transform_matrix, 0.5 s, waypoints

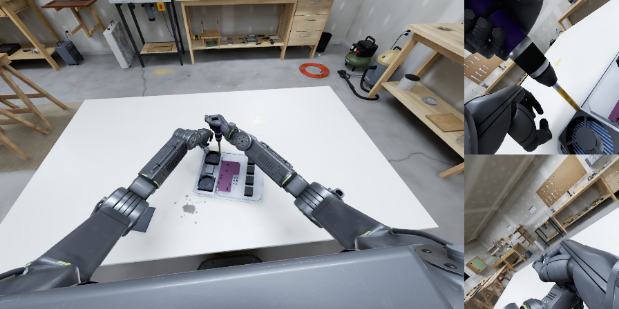R 633 56 988, 18 98 -10, 98 -18 0, 0, tips 29 55 85, 17 34 55, 5 31 58, -7 25 56, -18 24 54. L 648 49 838, 15 -9 -98, -85 49 -18, 3, tips 15 -28 90, 15 -51 92, 5 -37 62, -8 -34 55, -18 -33 50. Base. Head -6 54. Camera 128 -8 1453, 58 -6 -81, -10 -99 0
right matrix: 0.019 0.983 0.183 0.633 0.095 -0.184 0.978 0.056 0.995 -0.001 -0.096 0.988; gripper: 0.000; thumb: 0.029 0.055 0.085; index: 0.017 0.034 0.055; middle: 0.005 0.031 0.058; ring: -0.007 0.025 0.056; little: -0.018 0.024 0.054
left matrix: -0.498 -0.853 0.153 0.648 -0.867 0.491 -0.087 0.049 -0.001 -0.176 -0.984 0.838; gripper: 0.003; thumb: 0.015 -0.028 0.090; index: 0.015 -0.051 0.092; middle: 0.005 -0.037 0.062; ring: -0.008 -0.034 0.055; little: -0.018 -0.033 0.050
base: 0.000 0.000 0.000
head: -0.104 0.942

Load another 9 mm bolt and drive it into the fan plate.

right matrix: 0.020 0.983 0.183 0.634 0.097 -0.184 0.978 0.056 0.995 -0.002 -0.099 0.989; thumb: 0.028 0.056 0.085; index: 0.017 0.040 0.048; middle: 0.004 0.038 0.045; ring: -0.008 0.035 0.043; little: -0.019 0.035 0.039
left matrix: -0.499 -0.853 0.153 0.648 -0.867 0.491 -0.087 0.049 -0.001 -0.176 -0.984 0.838; gripper: 0.002; thumb: 0.015 -0.029 0.090; index: 0.015 -0.050 0.091; middle: 0.006 -0.036 0.062
head: -0.104 0.943
